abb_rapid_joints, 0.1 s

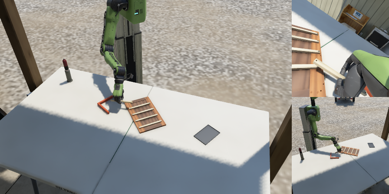R joints 12 25 79 -61 48, 546 -404 46, 8 3 -100, 70 -71 3, 1, tips 18 35 107, 19 57 108, 7 44 65, -10 42 57. Torso joints 764. Base. Camera 1743 -926 1197, -65 39 -65, 53 85 -1
MoveAbsJ [12.1,24.8,79.1,-60.8,48.1], vmax, fine, tool0;
g_MoveTo 0.7;
Set_thumb [17.9,34.9,106.5];
Set_index [18.6,56.7,107.6];
Set_middle [6.6,44.4,64.8];
Set_ring [-10.1,42.3,57.0];
Set_torso [763.5];
Set_base [0.0,0.0,0.0];

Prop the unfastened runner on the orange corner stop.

MoveAbsJ [9.3,26.8,86.4,-60.6,50.6], vmax, fine, tool0;
g_MoveTo 0.0;
Set_thumb [18.5,38.7,104.7];
Set_index [19.4,52.6,105.2];
Set_middle [6.6,44.5,64.8];
Set_ring [-10.0,41.5,57.5];
Set_base [0.3,0.0,0.0];
